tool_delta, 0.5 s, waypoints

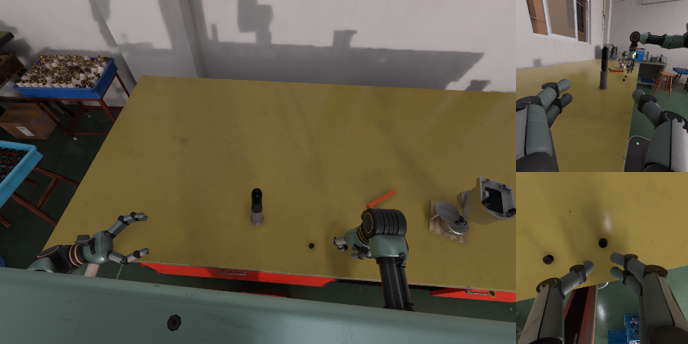R 287 741 185, -1 100 0, 96 1 -28, 23, tips 0 -21 146, 12 20 147, -12 19 147. L -337 658 208, 94 -3 33, 33 0 -95, 89, tips 0 54 146, 12 -53 147, -12 -52 147. Base. Camera 799, 0 84 54, 100 0 0

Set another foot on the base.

R520501538t500500500i500500500m500500500 L500500500500500500501t500500500i500500500m500500500 B500500500
